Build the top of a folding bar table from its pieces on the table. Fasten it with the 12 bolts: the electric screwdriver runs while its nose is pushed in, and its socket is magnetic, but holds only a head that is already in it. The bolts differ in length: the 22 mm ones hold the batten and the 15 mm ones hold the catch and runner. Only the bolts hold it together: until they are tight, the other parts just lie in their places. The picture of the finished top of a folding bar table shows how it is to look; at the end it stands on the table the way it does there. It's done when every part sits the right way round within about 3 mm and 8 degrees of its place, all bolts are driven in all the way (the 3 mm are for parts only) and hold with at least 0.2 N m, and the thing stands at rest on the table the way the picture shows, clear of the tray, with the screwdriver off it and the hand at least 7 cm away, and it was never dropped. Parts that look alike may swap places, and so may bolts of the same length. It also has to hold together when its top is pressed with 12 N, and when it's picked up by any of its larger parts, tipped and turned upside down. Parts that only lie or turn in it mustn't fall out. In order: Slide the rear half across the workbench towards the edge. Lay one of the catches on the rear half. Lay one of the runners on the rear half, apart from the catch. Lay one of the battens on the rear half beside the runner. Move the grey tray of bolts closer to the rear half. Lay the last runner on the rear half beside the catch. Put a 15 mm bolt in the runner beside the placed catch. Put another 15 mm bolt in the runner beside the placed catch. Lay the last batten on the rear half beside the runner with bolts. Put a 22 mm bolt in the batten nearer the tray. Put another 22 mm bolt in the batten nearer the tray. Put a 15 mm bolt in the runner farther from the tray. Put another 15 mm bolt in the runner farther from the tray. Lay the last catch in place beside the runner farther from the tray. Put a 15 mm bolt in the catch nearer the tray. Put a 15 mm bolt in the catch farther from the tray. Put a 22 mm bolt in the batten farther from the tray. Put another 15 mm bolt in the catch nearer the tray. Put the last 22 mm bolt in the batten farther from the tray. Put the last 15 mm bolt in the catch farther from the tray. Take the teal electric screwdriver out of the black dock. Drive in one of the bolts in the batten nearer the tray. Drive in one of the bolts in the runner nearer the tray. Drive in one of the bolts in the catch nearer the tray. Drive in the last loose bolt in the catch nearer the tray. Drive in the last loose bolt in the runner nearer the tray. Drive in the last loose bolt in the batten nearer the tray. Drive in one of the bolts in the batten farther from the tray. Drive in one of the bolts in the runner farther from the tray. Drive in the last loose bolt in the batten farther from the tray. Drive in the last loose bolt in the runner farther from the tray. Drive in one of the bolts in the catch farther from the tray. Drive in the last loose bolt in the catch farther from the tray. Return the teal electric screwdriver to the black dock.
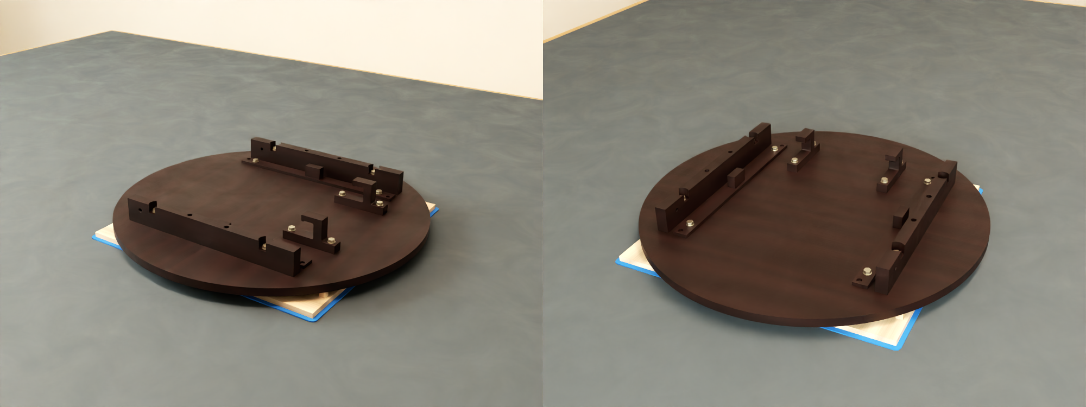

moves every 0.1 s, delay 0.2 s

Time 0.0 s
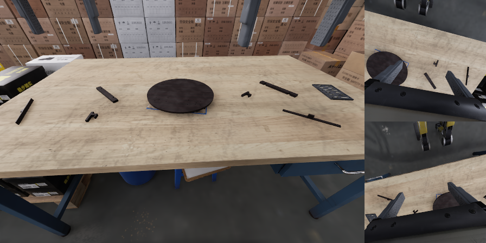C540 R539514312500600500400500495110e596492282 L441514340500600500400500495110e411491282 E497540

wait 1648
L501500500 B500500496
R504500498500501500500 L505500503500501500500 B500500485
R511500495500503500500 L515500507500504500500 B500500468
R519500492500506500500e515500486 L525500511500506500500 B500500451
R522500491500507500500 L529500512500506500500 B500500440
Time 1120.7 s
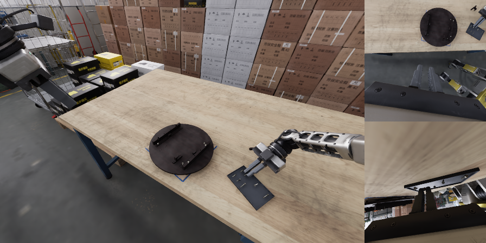C540 R565632327427561470540502408006e610553287 L432549327525594524569500428016e381517256 E487540

R486485513515493500500
R484488515516493500500
R482491517516493500500
R482493518516492499500
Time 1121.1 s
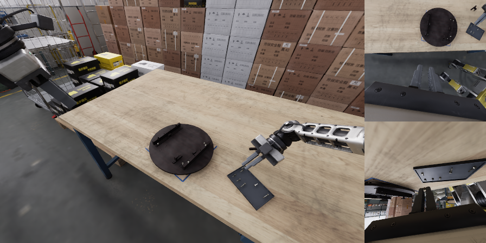C540 R560625332429567477548520415006e613549286 L432549327525594524569500428016e381517256 E487540

R481494518516492499500
R481494519516492498500
R481495519516492498500
R481496519516491498500
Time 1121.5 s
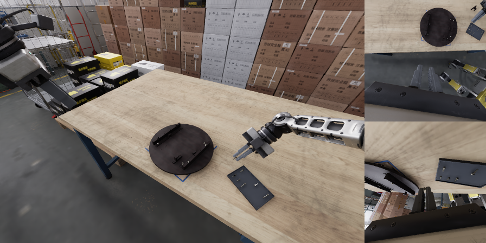C540 R553622340433573485557539428006e611548288 L432549327525594524569500428016e381517256 E487540

R480497518515491497500
R480498517515491497500
R481498517515491496500e491497511
R481497518515491496500
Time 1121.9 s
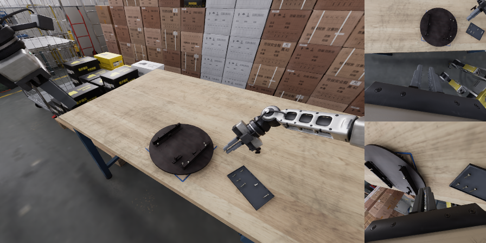C540 R544620348438578494568551447006e607548292 L432549327525594524569500428016e381517256 E487540

R481497518515491496500
R482498520514490495500
R482498520514490495500
R481499518514490495500
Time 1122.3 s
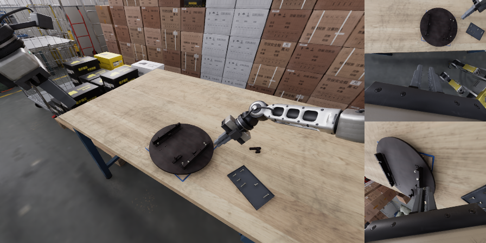C540 R536619356443582504577556469006e602547298 L432548327525594524569500428016e381517256 E487540

R480498517514490494500
R480497518513490493500
R480498519513490493500
R480499518513490493500
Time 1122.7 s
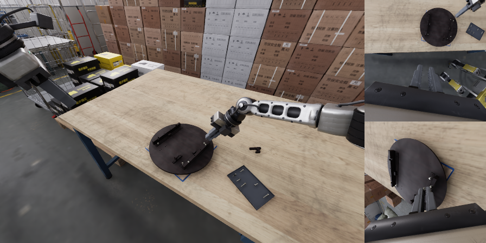C540 R527618364449585512585552494006e595547303 L432548327525594524569500428016e381517256 E487540

R481499518513490493500
R481498519513490493500
R482500519512489492500
R481500518511489491500
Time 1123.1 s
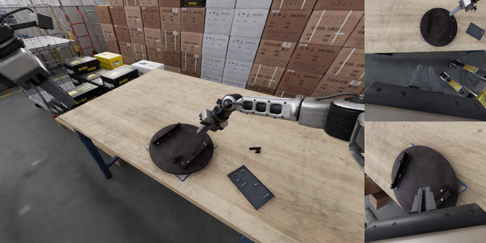C540 R519617372456587521589542516006e587547309 L432548327525594524569500428016e381517256 E487540

R481501517511489491500
R482502517511490491500
R482504517511490491500
R482504518511489491500
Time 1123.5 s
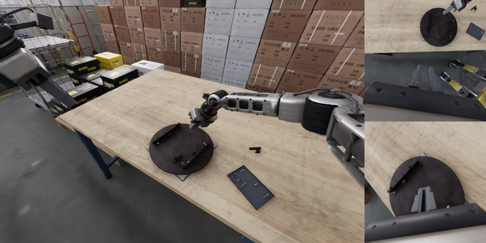C540 R511618380463588529589525537006e576546313 L432548327525594524569500428016e381517256 E487540

R483507517510489490500
R485511515510490490500
R488515512508492492500
R492517509505494494500
